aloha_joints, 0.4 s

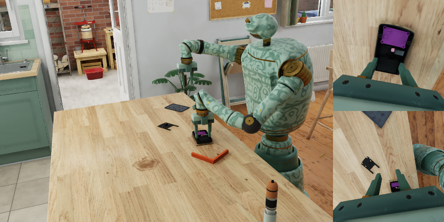R joints 111 59 -86 116 143 -123 16, 445 -269 1011, 0 -1 -100, -100 9 0, 40. L joints 58 6 -58 91 99 -142 -159, 472 13 800, 1 2 -100, -99 15 0, 58. Torso joints 257. Base. Camera 1084 1467 1566, -26 -89 -37, -95 30 -6
[1.016, 0.106, -1.019, 1.582, 1.727, -2.480, -2.784, 0.53, 1.941, 1.028, -1.502, 2.031, 2.494, -2.146, 0.286, 0.36, 0.257, 0.000, 0.000, 0.000]

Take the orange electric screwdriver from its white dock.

[1.125, 0.136, -1.069, 1.623, 1.900, -2.524, -2.653, 0.53, 1.941, 1.028, -1.502, 2.031, 2.494, -2.146, 0.286, 0.36, 0.257, 0.000, 0.000, 0.000]
